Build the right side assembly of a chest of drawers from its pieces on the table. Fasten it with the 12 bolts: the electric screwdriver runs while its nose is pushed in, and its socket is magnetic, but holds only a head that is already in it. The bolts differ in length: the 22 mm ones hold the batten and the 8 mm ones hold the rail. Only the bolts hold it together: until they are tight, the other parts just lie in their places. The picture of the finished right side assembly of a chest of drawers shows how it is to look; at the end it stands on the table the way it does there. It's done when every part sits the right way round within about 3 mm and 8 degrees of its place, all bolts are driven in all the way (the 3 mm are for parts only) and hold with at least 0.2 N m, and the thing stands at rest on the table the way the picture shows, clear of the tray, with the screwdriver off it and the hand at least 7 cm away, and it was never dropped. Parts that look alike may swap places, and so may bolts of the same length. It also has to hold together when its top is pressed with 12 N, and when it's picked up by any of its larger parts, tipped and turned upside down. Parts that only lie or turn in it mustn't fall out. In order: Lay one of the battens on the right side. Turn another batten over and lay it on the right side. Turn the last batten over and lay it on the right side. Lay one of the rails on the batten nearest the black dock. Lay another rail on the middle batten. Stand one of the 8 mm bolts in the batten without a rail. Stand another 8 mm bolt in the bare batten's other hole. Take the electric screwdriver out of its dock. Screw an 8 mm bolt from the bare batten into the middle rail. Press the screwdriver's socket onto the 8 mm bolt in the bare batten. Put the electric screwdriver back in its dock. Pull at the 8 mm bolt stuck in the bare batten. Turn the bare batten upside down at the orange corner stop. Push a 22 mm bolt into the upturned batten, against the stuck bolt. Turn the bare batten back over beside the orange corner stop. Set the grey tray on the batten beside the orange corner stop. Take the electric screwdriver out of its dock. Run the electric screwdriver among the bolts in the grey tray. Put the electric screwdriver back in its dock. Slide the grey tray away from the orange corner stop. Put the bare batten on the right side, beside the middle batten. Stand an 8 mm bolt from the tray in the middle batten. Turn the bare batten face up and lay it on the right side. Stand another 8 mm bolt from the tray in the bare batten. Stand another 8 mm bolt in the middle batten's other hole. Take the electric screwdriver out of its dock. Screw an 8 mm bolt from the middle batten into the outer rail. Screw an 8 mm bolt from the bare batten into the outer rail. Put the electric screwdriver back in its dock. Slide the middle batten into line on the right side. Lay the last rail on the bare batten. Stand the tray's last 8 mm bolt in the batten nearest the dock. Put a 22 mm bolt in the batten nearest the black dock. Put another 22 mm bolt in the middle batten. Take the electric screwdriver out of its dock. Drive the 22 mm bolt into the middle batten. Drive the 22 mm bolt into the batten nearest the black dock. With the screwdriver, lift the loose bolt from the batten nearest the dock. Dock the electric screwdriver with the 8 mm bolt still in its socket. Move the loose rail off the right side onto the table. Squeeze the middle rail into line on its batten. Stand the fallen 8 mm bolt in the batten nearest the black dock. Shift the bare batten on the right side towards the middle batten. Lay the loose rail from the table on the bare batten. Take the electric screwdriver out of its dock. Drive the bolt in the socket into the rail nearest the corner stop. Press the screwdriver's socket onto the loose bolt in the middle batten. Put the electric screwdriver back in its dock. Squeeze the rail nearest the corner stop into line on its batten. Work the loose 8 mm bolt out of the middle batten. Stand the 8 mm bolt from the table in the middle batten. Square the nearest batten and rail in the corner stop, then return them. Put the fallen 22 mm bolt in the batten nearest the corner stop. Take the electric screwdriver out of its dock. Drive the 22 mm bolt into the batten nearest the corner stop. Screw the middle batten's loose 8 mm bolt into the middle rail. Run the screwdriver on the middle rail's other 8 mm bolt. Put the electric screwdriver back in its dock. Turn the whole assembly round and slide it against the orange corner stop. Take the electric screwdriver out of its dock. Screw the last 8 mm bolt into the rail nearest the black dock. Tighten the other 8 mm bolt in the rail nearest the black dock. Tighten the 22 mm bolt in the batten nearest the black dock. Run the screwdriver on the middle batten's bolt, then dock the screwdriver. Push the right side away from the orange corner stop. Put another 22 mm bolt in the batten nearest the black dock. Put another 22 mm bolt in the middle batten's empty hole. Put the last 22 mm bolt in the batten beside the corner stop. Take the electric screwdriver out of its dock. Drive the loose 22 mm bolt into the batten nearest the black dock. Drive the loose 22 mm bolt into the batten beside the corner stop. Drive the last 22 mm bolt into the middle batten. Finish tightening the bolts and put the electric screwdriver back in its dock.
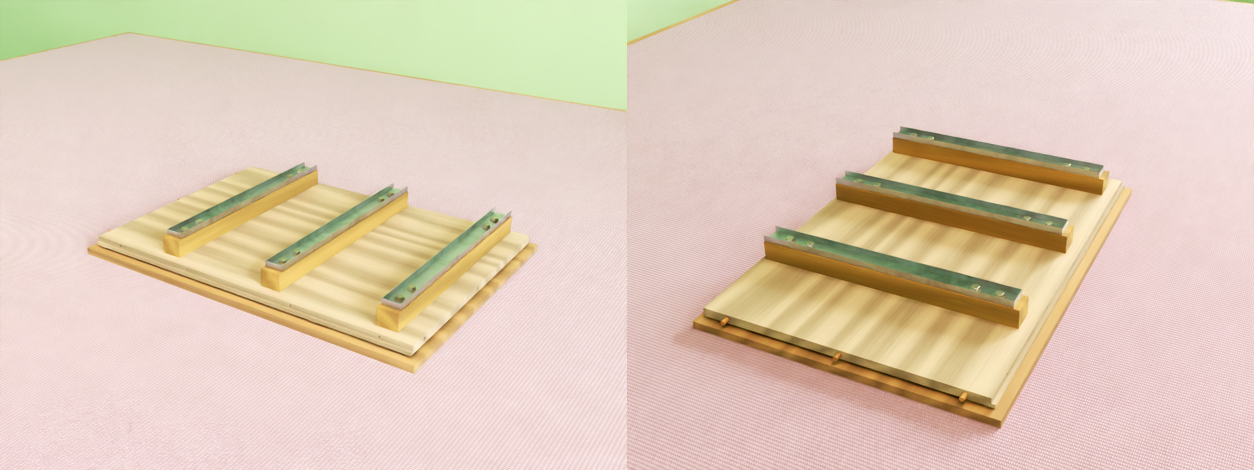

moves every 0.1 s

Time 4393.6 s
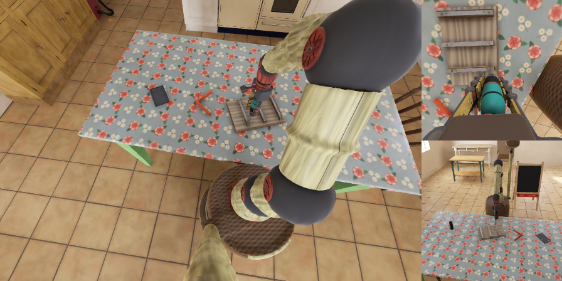C566 R554675370500600498523498403034e545535295

hold
hold
hold
hold
